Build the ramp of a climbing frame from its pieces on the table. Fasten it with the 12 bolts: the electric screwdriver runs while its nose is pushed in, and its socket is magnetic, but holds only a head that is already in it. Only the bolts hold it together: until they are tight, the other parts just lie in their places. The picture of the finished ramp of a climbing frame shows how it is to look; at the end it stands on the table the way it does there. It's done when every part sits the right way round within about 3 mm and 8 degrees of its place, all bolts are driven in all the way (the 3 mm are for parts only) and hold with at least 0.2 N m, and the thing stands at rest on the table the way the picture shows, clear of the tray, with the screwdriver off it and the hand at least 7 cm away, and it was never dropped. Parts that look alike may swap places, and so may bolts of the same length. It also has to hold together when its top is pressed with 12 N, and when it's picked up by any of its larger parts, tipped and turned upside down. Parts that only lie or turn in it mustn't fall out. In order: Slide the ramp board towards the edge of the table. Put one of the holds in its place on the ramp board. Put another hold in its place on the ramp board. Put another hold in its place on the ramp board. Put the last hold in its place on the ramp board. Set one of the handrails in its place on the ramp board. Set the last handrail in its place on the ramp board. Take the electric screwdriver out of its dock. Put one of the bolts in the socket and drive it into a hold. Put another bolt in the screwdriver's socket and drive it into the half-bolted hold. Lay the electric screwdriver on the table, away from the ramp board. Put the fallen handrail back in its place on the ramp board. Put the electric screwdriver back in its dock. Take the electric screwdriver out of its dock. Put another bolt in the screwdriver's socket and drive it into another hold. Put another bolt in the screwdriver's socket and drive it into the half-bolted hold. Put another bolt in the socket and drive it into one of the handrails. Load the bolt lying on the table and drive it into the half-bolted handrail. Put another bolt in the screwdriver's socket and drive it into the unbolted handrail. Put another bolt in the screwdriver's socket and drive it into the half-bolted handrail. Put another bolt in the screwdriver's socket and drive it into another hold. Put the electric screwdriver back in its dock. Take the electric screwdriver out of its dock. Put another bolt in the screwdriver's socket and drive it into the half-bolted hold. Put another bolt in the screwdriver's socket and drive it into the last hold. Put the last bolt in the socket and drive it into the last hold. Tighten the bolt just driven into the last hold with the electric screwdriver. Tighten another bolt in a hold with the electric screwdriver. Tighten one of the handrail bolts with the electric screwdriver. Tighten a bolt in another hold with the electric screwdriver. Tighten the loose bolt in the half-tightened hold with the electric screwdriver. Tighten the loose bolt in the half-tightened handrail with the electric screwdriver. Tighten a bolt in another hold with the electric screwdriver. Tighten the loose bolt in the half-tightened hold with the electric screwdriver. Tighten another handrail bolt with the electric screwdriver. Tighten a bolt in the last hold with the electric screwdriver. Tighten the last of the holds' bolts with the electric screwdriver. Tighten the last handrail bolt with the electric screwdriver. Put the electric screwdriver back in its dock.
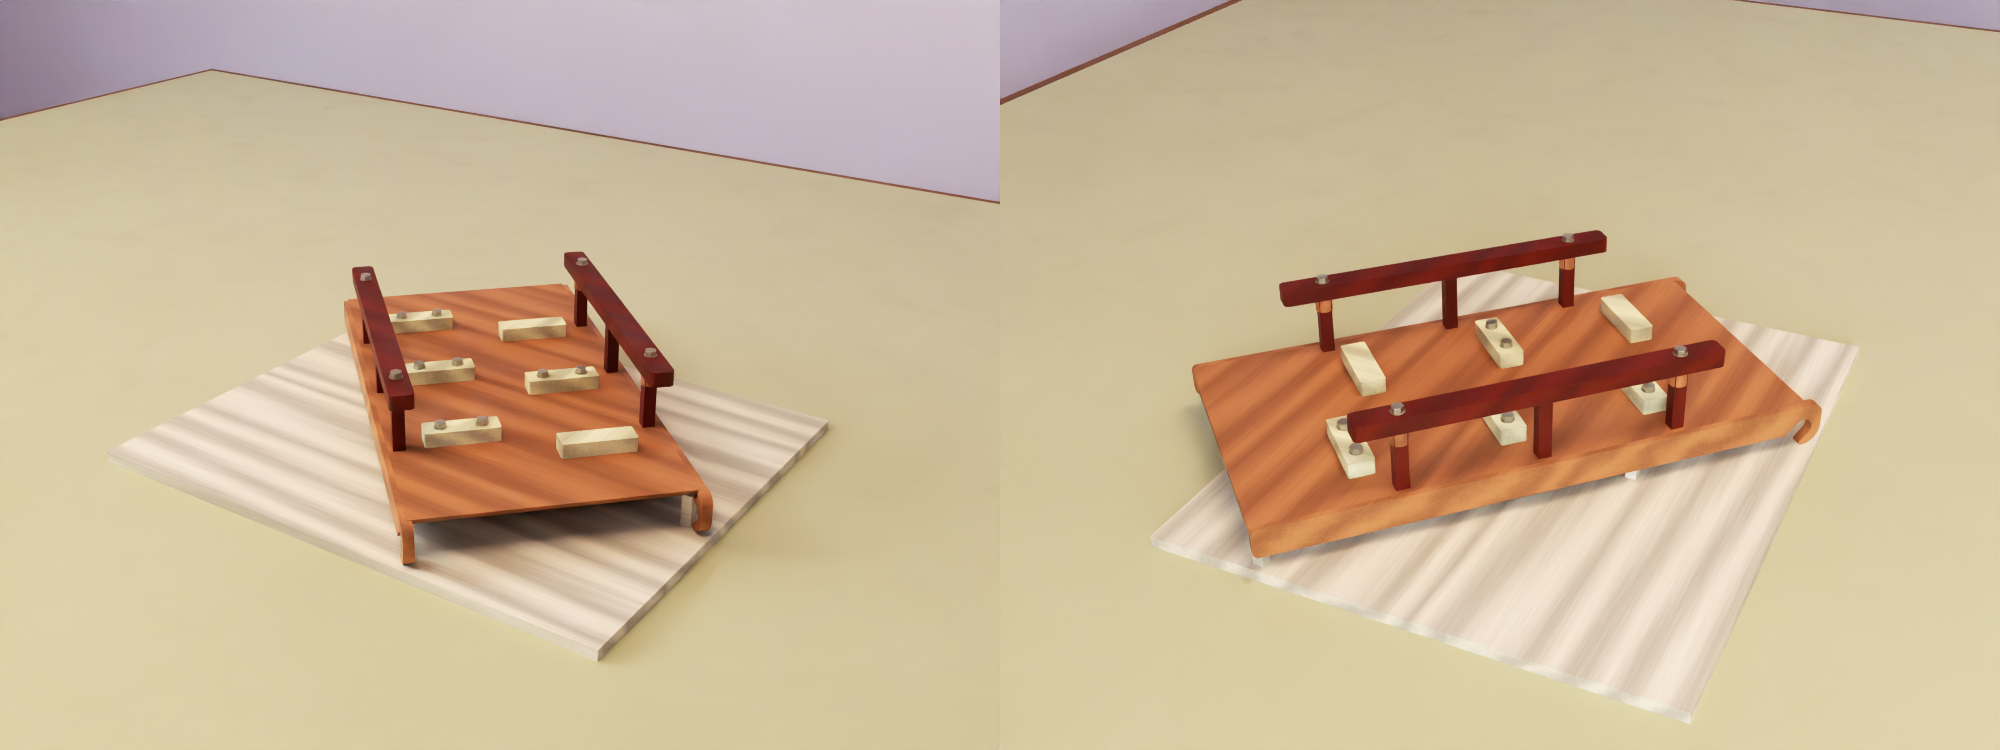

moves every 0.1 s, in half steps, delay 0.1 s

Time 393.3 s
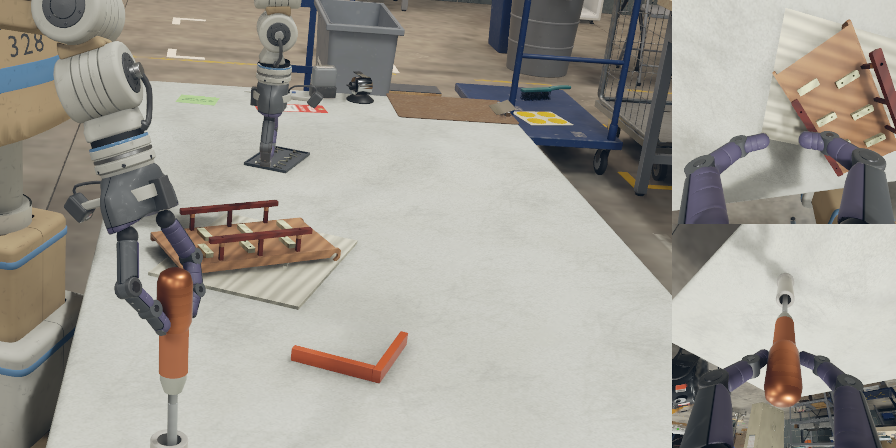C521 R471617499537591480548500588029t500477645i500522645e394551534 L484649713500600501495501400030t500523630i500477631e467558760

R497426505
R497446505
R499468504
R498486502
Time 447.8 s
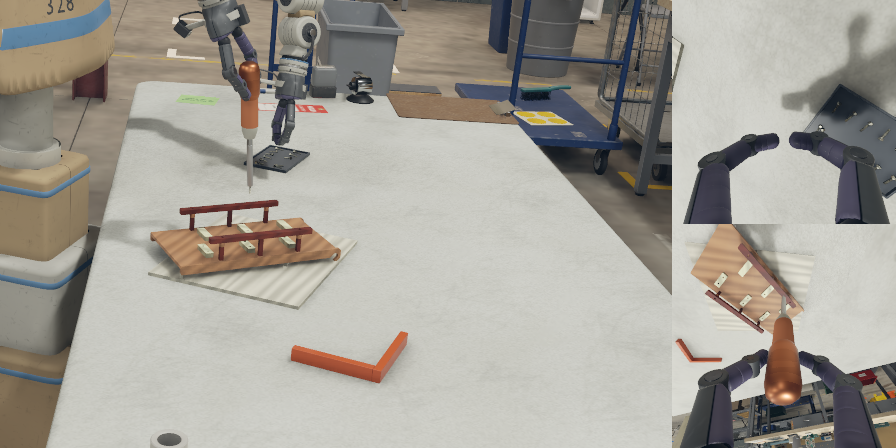C521 R474612699541591500525488596029t500476645i500522645e418534656 L486666794492595468473528592009t500513630i500488630e455579849

R497512484486484503500 L501514557527556481500
R497522493492492501500 L501520547524548485500e510490486
R498528498 L502526530517532491500
R498528498 L501526516509516496500
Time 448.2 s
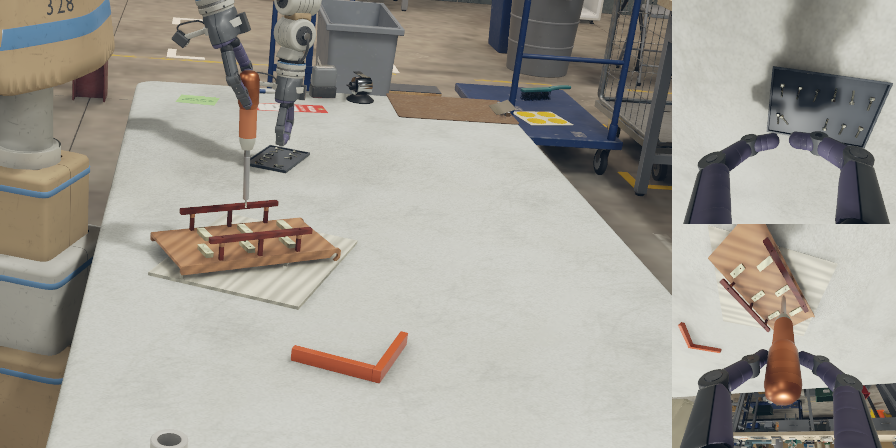C521 R474615695540592495513500599029t500476645i500522645e418535657 L488670807497599489515512598009t500513630i500488630e455576848

R496522499500500500500 L499516506
R496518499 L496506501
R496508499 L496500499
R495502497
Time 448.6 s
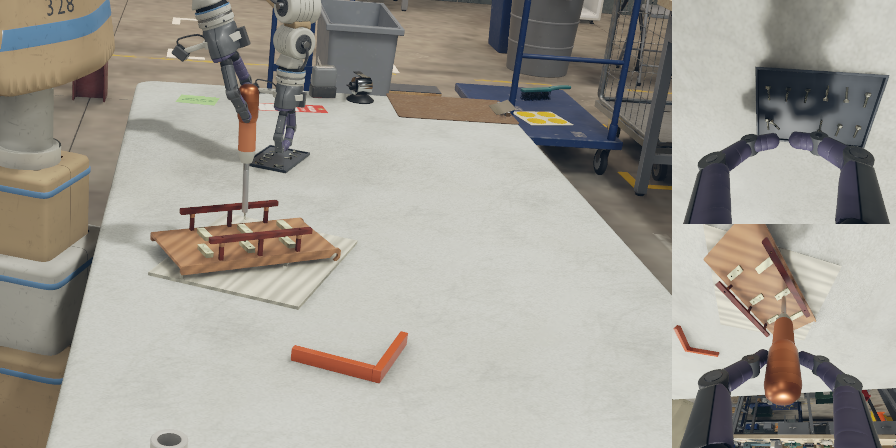C521 R474621696539592495512500599029t500476645i500522645e420538657 L488674809498600493522507597009t500513630i500488630e456577847

hold
hold
hold
hold
